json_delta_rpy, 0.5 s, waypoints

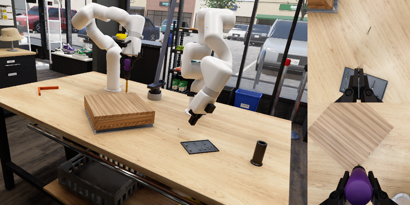R 268 -45 273, 37 5 -93, 12 -99 0, 36. L 389 436 105, 3 -34 -94, -88 44 -19, 2. Camera 1324 738 522, -82 -46 -34, -51 85 9

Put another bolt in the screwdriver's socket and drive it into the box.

{"right": {"position": {"x": 0.0, "y": 0.0, "z": -6.0}, "rotation": {"roll": 0.2, "pitch": 0.0, "yaw": 0.1}, "grip": 0.00}, "left": {"position": {"x": -41.1, "y": -106.4, "z": 30.0}, "rotation": {"roll": -32.7, "pitch": 10.9, "yaw": 10.3}, "grip": 0.00}}
